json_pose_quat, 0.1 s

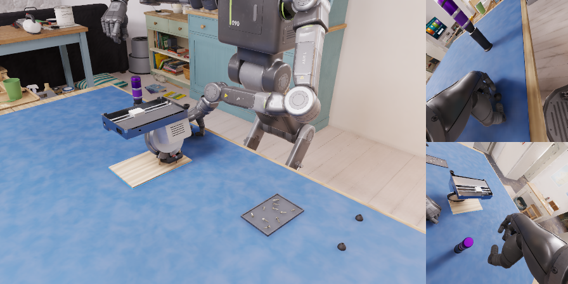R 399 -301 324, 0 1 -100, 82 58 0, 19, tips 17 23 107, 17 70 108, 6 44 74, -10 40 66, -21 39 60. L 295 -54 -4, 0 0 -100, -50 87 0, 19, tips 17 -23 107, 17 -71 108, 6 -43 74, -10 -41 66, -21 -39 60. Base. Camera 1058 834 621, -62 -62 -49, -71 70 0
{"right": {"position": [0.399, -0.301, 0.324], "rotation": [0.002, -0.460, -0.888, -0.002], "gripper": 0.019, "thumb": [0.017, 0.023, 0.107], "index": [0.017, 0.070, 0.108], "middle": [0.006, 0.044, 0.074], "ring": [-0.010, 0.040, 0.066], "little": [-0.021, 0.039, 0.060]}, "left": {"position": [0.295, -0.054, -0.004], "rotation": [0.003, -0.258, 0.966, 0.002], "gripper": 0.019, "thumb": [0.017, -0.023, 0.107], "index": [0.017, -0.071, 0.108], "middle": [0.006, -0.043, 0.074], "ring": [-0.010, -0.041, 0.066], "little": [-0.021, -0.039, 0.060]}, "base": [0.000, 0.000, 0.000]}

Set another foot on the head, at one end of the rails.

{"right": {"position": [0.399, -0.301, 0.325], "little": [-0.021, 0.039, 0.059]}, "left": {"position": [0.295, -0.053, -0.007], "rotation": [0.003, -0.259, 0.966, 0.002], "gripper": 0.018, "thumb": [0.017, -0.024, 0.107], "index": [0.017, -0.069, 0.108], "little": [-0.021, -0.039, 0.059]}}
